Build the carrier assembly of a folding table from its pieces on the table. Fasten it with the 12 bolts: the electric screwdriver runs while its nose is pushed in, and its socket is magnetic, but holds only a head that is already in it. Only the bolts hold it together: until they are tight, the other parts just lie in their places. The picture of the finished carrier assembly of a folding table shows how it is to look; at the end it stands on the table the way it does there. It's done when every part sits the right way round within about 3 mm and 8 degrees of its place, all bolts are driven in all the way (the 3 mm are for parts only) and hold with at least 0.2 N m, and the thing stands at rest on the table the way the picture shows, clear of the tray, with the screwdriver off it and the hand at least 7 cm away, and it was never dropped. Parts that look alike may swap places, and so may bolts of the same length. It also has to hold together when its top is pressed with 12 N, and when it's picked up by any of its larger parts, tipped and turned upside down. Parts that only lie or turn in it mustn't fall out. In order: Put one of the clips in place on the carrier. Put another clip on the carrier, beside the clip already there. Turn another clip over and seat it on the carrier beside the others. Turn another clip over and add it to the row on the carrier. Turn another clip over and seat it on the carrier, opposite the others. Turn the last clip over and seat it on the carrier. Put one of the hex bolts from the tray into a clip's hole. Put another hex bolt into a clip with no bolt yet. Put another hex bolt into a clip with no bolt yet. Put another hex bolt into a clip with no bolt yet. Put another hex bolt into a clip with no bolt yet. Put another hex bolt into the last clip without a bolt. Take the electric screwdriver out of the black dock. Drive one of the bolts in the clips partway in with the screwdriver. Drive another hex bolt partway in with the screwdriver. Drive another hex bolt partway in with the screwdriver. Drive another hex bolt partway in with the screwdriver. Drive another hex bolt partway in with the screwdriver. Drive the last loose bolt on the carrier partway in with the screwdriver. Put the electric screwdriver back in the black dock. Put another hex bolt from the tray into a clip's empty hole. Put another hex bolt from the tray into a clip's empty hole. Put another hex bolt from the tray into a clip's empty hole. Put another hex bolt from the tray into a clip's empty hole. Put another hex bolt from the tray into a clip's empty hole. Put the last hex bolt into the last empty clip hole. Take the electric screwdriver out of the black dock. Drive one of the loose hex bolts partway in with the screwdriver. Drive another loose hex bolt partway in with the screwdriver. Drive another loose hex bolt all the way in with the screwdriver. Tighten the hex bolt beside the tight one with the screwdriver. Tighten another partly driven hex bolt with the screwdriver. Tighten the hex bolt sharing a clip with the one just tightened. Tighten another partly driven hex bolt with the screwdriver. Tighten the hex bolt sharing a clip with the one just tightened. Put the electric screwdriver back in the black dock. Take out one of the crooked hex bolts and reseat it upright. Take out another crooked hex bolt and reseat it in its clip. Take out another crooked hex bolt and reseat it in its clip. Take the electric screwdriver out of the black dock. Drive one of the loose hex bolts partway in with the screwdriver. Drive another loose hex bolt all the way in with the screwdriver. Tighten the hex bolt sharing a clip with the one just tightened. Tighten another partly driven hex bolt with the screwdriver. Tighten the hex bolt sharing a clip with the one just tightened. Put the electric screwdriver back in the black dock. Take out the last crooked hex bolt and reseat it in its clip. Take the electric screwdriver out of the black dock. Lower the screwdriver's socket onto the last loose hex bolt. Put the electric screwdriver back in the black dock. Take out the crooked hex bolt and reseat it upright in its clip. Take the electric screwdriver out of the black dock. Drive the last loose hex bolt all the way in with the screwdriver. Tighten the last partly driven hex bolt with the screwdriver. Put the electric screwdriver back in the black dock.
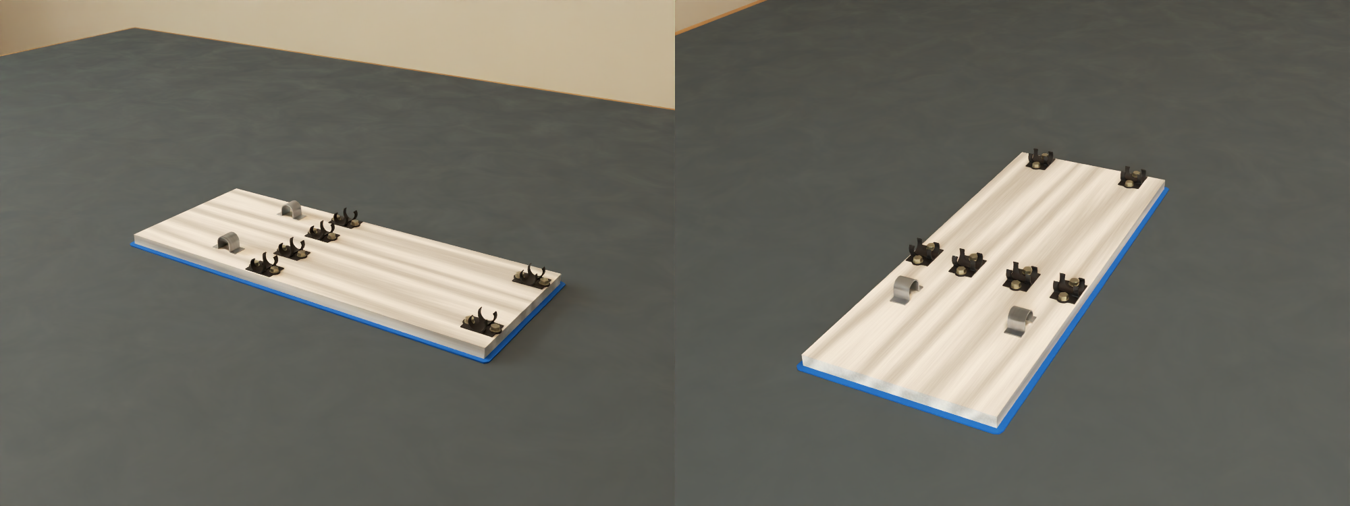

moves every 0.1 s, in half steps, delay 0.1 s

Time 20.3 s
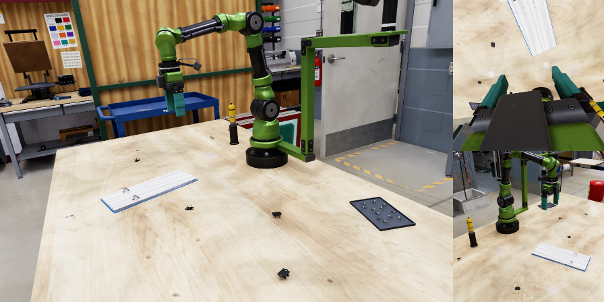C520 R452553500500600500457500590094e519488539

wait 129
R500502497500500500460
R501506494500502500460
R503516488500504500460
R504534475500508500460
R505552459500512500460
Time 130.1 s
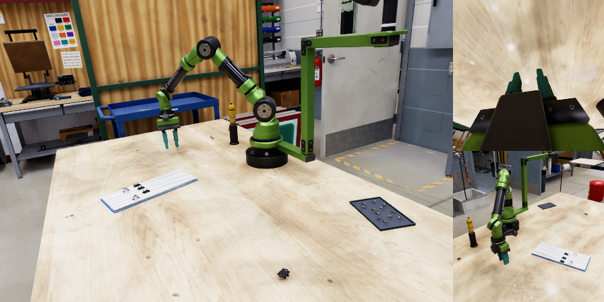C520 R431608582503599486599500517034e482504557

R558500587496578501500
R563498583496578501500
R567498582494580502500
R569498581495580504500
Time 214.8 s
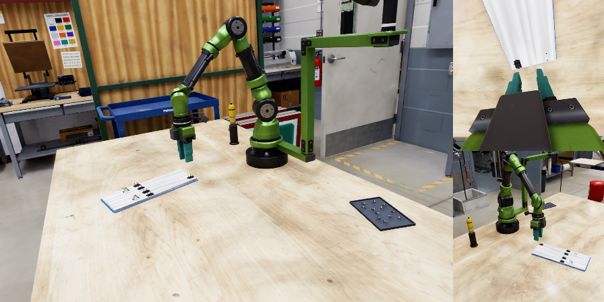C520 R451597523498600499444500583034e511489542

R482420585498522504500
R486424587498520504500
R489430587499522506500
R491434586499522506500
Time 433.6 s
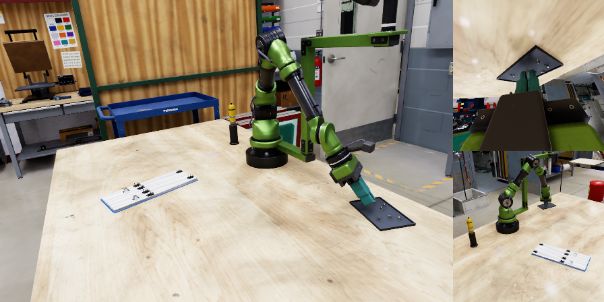C520 R588612438552582476542500591006e530507493

R501504502500474500500
R501506502500488500500
R499508498e490510490
R500510500
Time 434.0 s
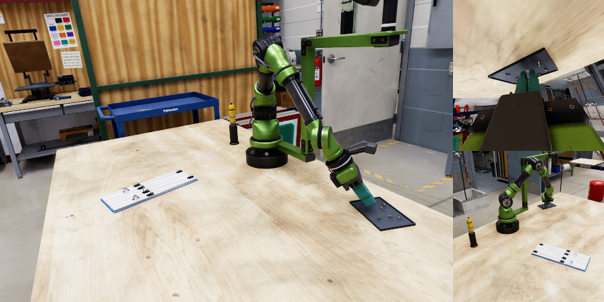C520 R588614438555582485526500597006e527509490

R500510500
R500510500e489508491
hold
R500502500
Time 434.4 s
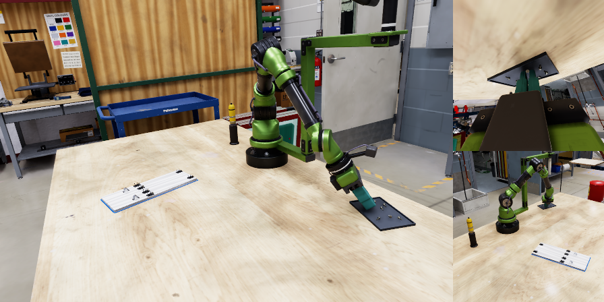C520 R588616438555582485526500597006e525511488

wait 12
R500500500500500500508
hold
hold
hold
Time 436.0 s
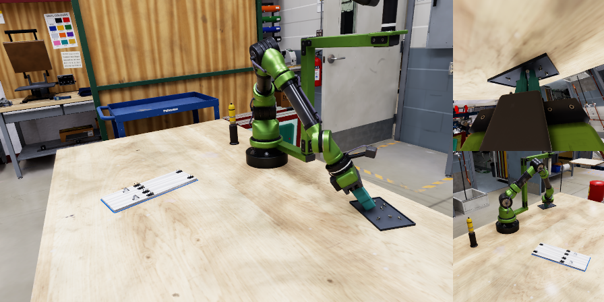C520 R588616438555582485526500597014e525511488

hold
R500500500499500498500
R500500500499500496500
R500500500499500491500
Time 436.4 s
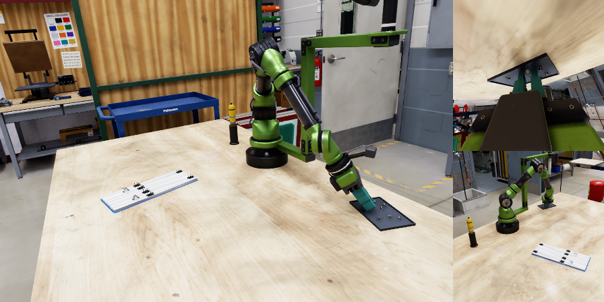C520 R588616438557581485526500597014e524511488

R498498501495500484500
R498498501494500475500
R498498501492500469500
R497498500490500465500
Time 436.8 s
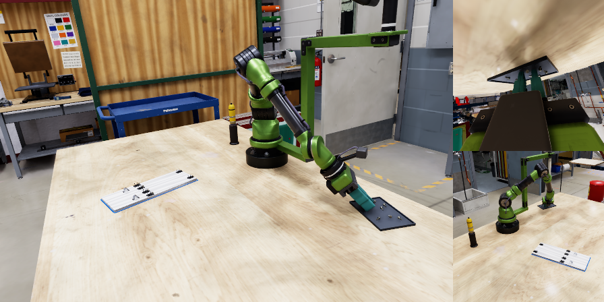C520 R588615438569570482526499597014e507520485

R496496501489500464500
R497496500490500463500
R498496501490500463500
R498498501491500467500
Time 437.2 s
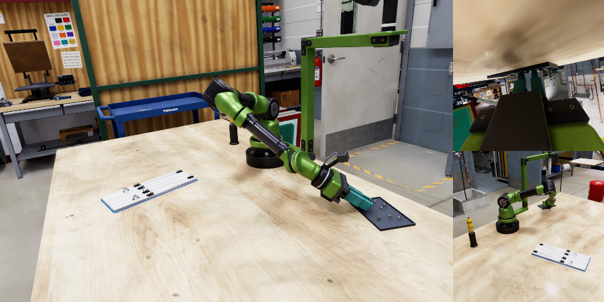C520 R587615438585547477526500596014e484544485

R497498502493500473500
R497500500494500482500
R500500500497500490500
R500500500
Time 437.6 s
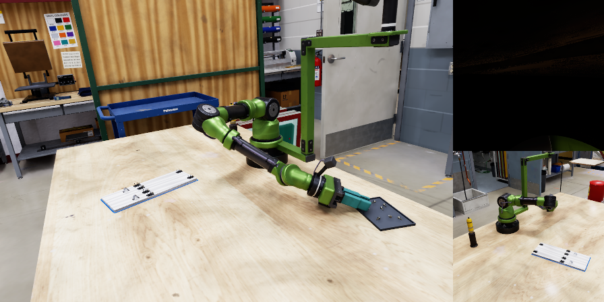C520 R587614438591533475526500596014e476558488

hold
hold
hold
Re505488496
hold
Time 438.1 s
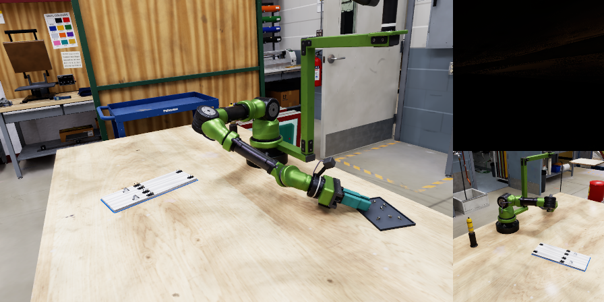C520 R587614438591533475526500596014e477557488

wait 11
R500500500500500500486
hold
hold
hold
hold
hold
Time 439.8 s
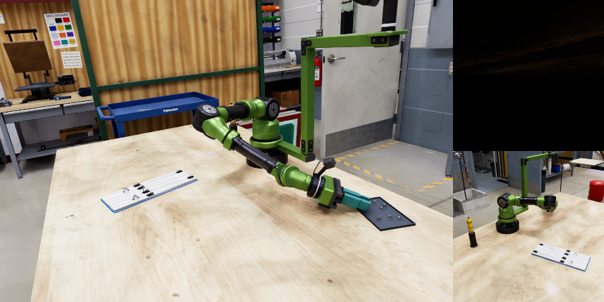C520 R587614438591533475526500596009e477556488

hold
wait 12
R500496500
R500490500
R498480501
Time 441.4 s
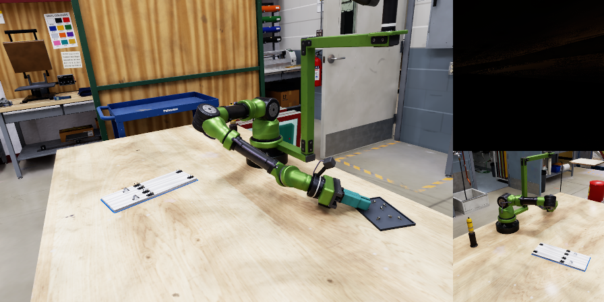C520 R587614438591533475526500596006e477556488

R497468500
R484468502501496504500
R464478504501492509500
R437490509503490515500
